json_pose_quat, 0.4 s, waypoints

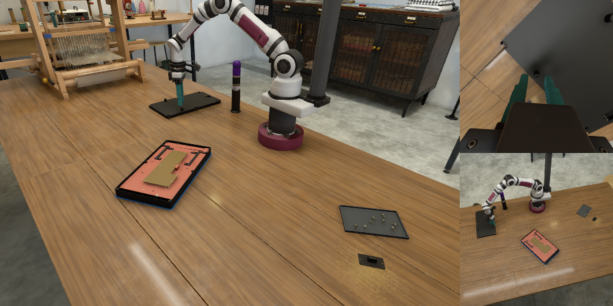R 149 -452 59, 0 0 -100, -72 -70 0, 26. Camera 803 615 538, -57 -64 -52, -75 66 1
{"arm": {"position": [0.149, -0.452, 0.059], "rotation": [0.002, -0.921, 0.389, 0.001], "gripper": 0.026}}

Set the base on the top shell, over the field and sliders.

{"arm": {"position": [0.146, -0.451, 0.027], "rotation": [0.000, -0.921, 0.390, 0.001]}}
